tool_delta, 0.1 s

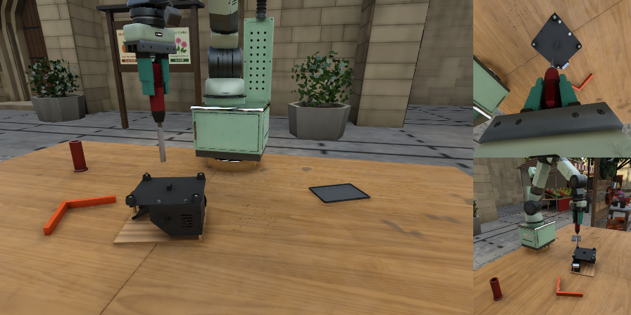R -178 36 578, 0 100 0, -55 0 -84, 30. Camera 353, 0 32 95, 100 0 0

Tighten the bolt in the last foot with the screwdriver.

R468528513500500500470
